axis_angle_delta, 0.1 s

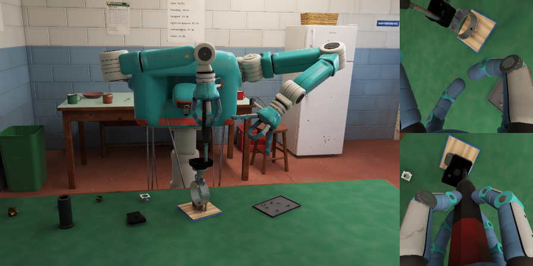R 415 52 317, 0 4 -100, 100 7 1, 21, tips 0 -16 123, 17 0 123, 0 18 123, -18 0 122. L 367 207 243, 16 -68 -71, -99 -16 -6, 9, tips 0 11 111, 96 0 108, 0 -11 111, -90 0 114. Base. Camera 1522 -62 587, -96 8 -27, 8 100 1

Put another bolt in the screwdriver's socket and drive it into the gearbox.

right position: 0.0 0.0 -0.6; rotation: -0.81 0.59 0.01 0.2; gripper: 0.6; thumb: 0.0 2.1 -1.3; index: -3.0 0.4 -2.1; middle: -0.2 -3.2 -2.2; ring: 2.8 0.4 -1.8
left position: 0.0 0.0 0.0; gripper: 0.9; thumb: 0.0 0.0 0.0; index: 0.0 0.0 0.0; middle: 0.0 0.0 0.0; ring: -0.3 0.0 -0.3
base: 0.0 0.0 0.0
